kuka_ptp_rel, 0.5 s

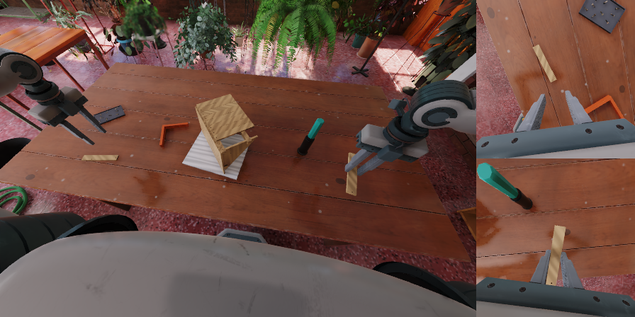R joints 106 67 -111 135 -90 82 -99, 423 -331 169, 0 -1 -100, -24 -97 1, 26. L joints 110 91 -112 106 89 -88 96, 432 611 160, 0 0 -100, 99 -16 0, 50. Torso joints 680. Base. Camera 122 11 630, 52 8 -85, 15 -99 0

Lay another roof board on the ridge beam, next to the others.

R: PTP_REL {A1 0.23, A2 -17.51, A3 5.16, A4 -2.77, A5 4.99, A6 -1.36, A7 27.30}
R: GRIP(0.0)
L: PTP_REL {A1 -6.81, A2 0.47, A3 -4.10, A4 -13.62, A5 0.76, A6 11.14, A7 -1.70}
SET_torso({t1 3.5})
